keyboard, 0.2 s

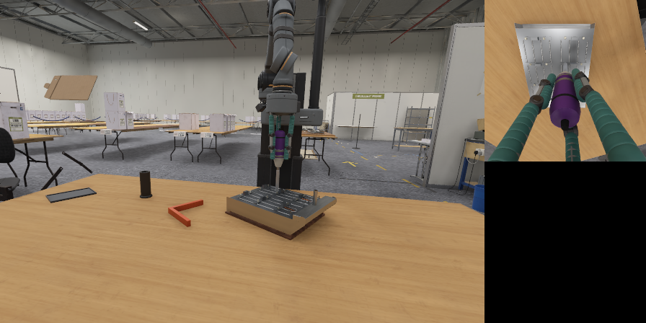R 128 124 777, 0 100 -1, -2 1 100, 36. Base. Camera 1086, 0 19 98, 100 -2 0

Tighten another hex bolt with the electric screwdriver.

> f6 x36
